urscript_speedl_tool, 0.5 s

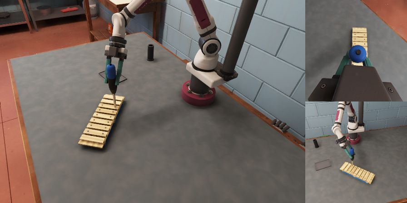R -146 503 696, -14 82 -55, -97 0 25, 35. Camera 685, 3 66 75, 100 -4 0

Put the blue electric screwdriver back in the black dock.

speedl(in_tool([0.031, -0.006, -0.081, 0.00, -0.04, 0.04]), a=5)
rq_move(255)
